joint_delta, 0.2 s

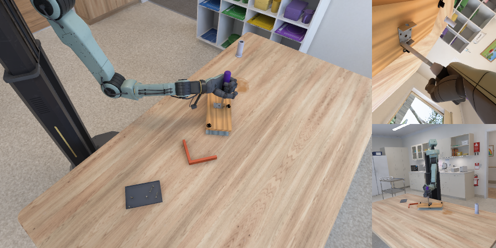R joints 32 14 90 52 -29 -141, 728 -331 197, 69 -72 -6, 72 69 -5, 0, tips 44 76 123, 27 49 77, 7 48 77, -14 45 71. Torso joints 619. Base. Camera 229 -986 945, 21 59 -78, 94 -34 0

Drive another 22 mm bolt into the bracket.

R509498497537501489500t500501499i500507493m500508496r500502498 B500500500
